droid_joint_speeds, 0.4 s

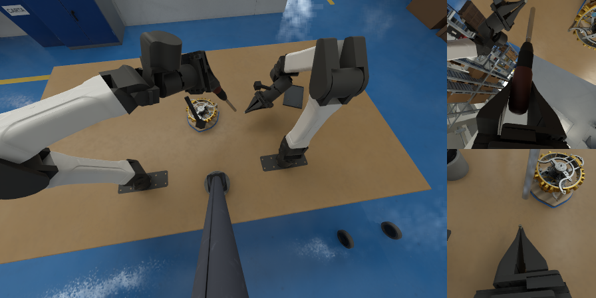R joints -4 9 123 62 48 54, 284 -173 81, -15 68 -72, 91 38 17, 1. L joints 59 -18 115 17 102 33, 277 -33 256, 64 -66 -39, 50 75 -43, 34. Camera -103 -9 621, 38 -6 -92, -15 -99 0

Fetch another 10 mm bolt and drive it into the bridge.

[0.15, -0.07, 0.22, -0.13, -0.27, 0.89, 1.00, 0.00, 0.00, 0.00, 0.00, 0.00, 0.00, 0.68]
